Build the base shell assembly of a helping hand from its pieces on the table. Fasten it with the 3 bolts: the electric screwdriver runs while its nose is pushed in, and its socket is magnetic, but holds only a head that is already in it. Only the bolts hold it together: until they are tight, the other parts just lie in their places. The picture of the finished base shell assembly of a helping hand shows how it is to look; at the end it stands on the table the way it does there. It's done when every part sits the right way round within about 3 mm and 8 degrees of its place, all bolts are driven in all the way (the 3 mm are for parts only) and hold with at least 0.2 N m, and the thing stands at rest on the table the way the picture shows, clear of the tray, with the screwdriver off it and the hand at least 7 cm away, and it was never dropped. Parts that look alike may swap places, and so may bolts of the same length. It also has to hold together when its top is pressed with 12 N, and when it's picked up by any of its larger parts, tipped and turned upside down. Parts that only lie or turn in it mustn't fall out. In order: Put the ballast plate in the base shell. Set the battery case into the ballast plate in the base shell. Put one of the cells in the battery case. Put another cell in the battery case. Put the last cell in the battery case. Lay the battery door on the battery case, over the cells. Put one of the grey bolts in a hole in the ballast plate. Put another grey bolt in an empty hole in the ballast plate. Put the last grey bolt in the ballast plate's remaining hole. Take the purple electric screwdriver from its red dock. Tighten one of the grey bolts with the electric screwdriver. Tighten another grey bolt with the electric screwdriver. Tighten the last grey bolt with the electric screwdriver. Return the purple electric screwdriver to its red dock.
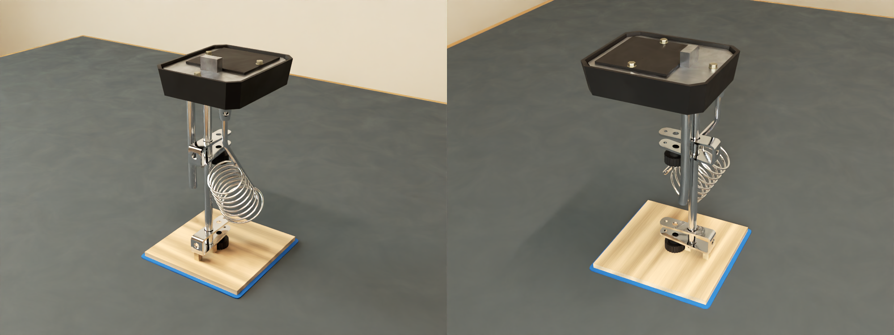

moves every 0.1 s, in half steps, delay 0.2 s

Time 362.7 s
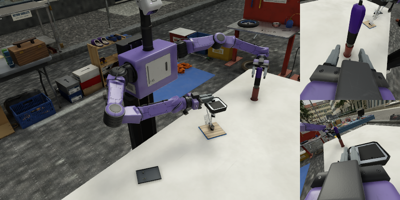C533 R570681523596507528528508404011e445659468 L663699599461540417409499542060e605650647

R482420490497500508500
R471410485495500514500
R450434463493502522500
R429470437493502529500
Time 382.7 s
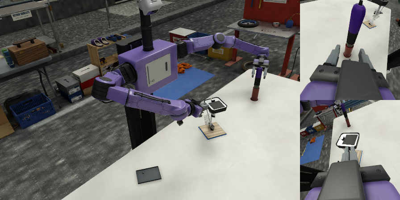C533 R557674496571537560562509422006e440626471 L663699599461540417409499542060e605650647

R596462565514498469500
R579494554511498476500
R556522538508500481500
R531540521505500486500
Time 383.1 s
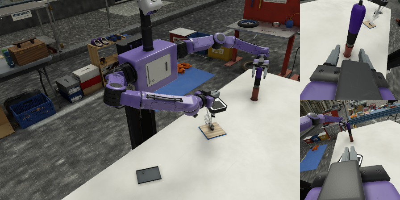C533 R573664507574517565566503425006e452634469 L663699599462540417409499542060e605650647

R513540509504502491500
R503528502
hold
hold
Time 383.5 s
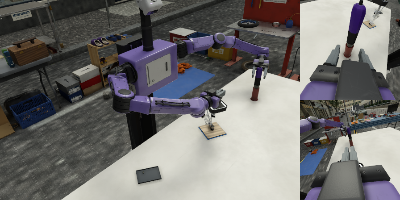C533 R580668512575509566566500425006e459642469 L663699599461540417409499542060e605650647

hold
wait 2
R500500500
hold
hold
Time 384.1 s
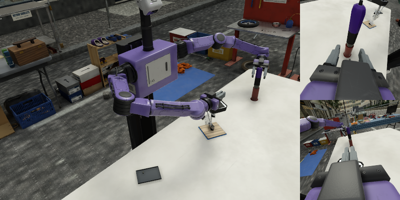C533 R580670512575508565566500425006e459644469 L663699599461540417409499542060e605650647

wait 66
R497502501
R496506502
R494510501
R494514501
R497516501
R498516499
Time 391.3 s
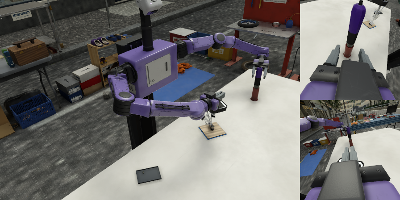C533 R580671512575508565566500424006e459645469 L663699599461540417409499542060e605650647

R498516499
R498516499
R497516501
R497516501
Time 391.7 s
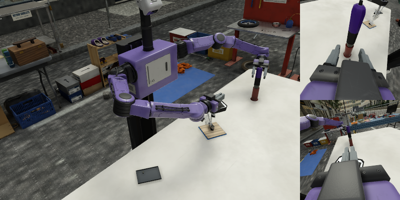C533 R580673512575508565566500425006e458646469 L663699599461540417409499542060e605650647

R497516501
R498516499
R498516499
R500514500
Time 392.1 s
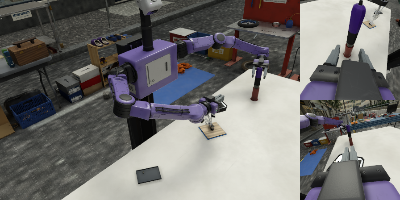C533 R579676512575508565566500425006e458648469 L663699599461540417409499542060e605650647

R500512500
R500510500
hold
R500506500
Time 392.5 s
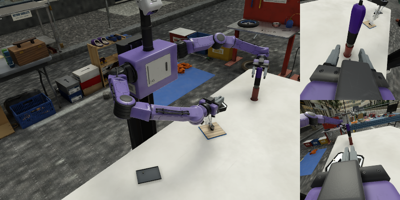C533 R579678512575508565566500425006e459649469 L663699599461540417409499542060e605650647

R500504500
R500504500
R500504500
R501502503
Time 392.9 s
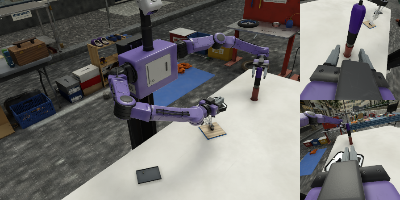C533 R579679512575508565566500425006e459650469 L663699599461540417409499542060e605650647

hold
hold
hold
R499504502
R499506502
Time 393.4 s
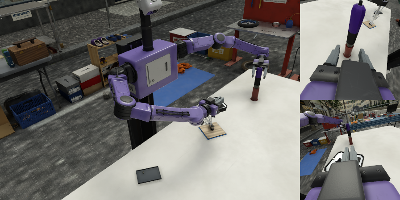C533 R579679512575507565565500424006e459650469 L663699599461540417409499542060e605650647

R500508500
R500500500
hold
hold
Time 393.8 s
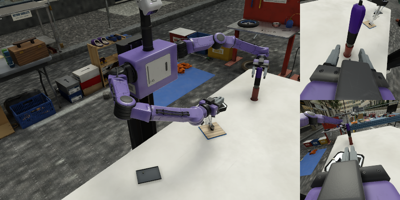C533 R579679512575507565565499424006e459650469 L663699599461540417409499542060e605650647

hold
hold
hold
hold
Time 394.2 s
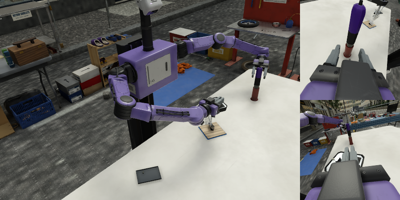C533 R579679512575507565566500425006e459650469 L663699599461540417409499542060e605650647

hold
R499502497
hold
R501502496
hold
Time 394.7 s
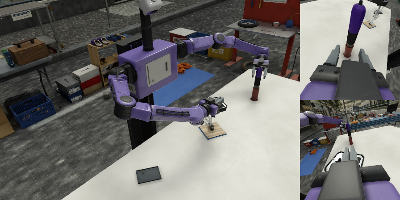C533 R579679512575508565566500425006e459650469 L663699599461540417409499542060e605650647

R501502498
hold
R502504501
R502502501
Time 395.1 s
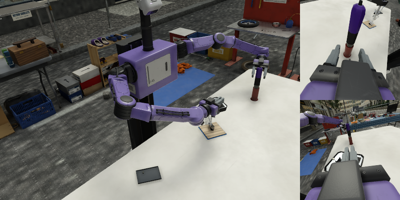C533 R579679512575507565566500425006e459650469 L663699599461540417409499542060e605650647

hold
R500502500
hold
hold
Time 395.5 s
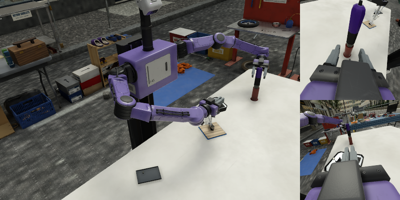C533 R580679512575507565566500424006e459650469 L663699599461540417409499542060e605650647

R497502501
hold
hold
R500502500
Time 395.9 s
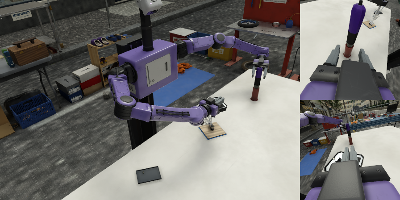C533 R580679512575507565566500424006e459650469 L663699599461540417409499542060e605650647

R501502498
hold
hold
hold
